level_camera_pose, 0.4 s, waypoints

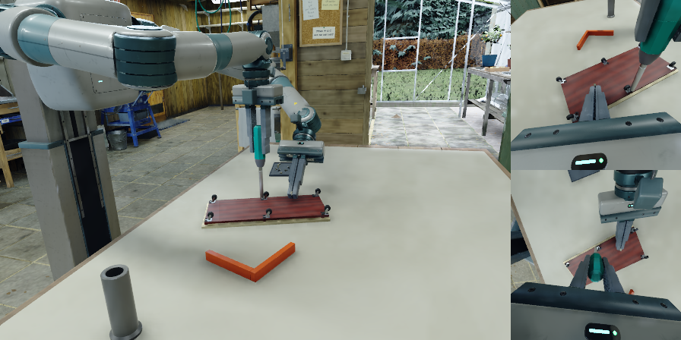R 0 238 935, 0 100 -1, 82 0 -58, 28. L 84 360 909, -26 61 -75, -94 0 33, 2. Base. Camera 1156, -2 30 95, 100 5 0
R500559484500600499582500442028 L521590477474561425406500533002 B500500500

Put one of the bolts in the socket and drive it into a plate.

R500560484500600500582500442000 L521592477474561425406500533000
